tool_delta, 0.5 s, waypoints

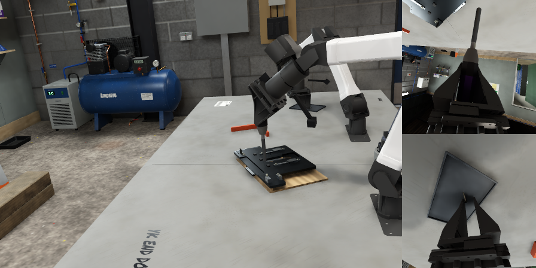R 467 524 1814, 1 100 -3, -4 -3 -100, 20. L 136 334 1052, -63 63 46, -58 0 -81, 30. Camera 540, -3 32 95, 100 10 0

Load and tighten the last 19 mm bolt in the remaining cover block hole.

R499496500502500500492 L500500500500500500490
